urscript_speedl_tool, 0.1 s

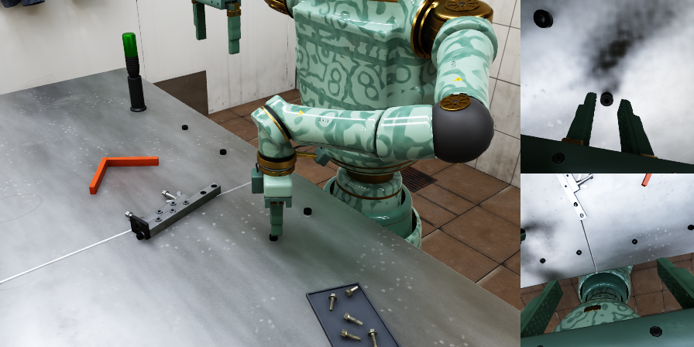R -88 299 1025, 0 100 1, -61 0 79, 110. L 29 576 782, 1 100 0, 3 -1 -100, 26. Base. Camera 613, 0 51 86, 100 0 0

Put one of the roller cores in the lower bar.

speedl(in_tool([0.000, 0.000, 0.000, 0.00, 0.00, 0.00]), a=5) # right
rq_move(0) # right
speedl(in_tool([-0.001, 0.002, 0.051, 0.00, 0.00, 0.00]), a=5) # left
rq_move(198) # left
set_base([0.000, 0.000, 0.00])
